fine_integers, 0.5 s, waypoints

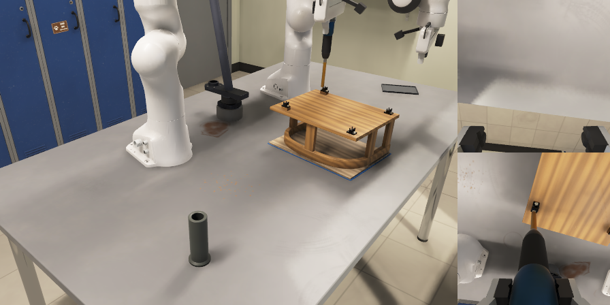R 309 124 349, 3 0 -100, 19 -98 0, 34. L 523 441 230, 0 0 -100, -17 99 0, 80. Camera 939 -1093 620, -58 67 -47, 76 65 0
30946,12379,34890,-31263,-2924,-466,3426,52302,44115,22970,2684,-31280,-32,7985

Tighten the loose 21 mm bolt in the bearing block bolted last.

31117,12380,34661,-31270,-2909,-466,26,52308,44120,22974,2687,-31276,-33,7985
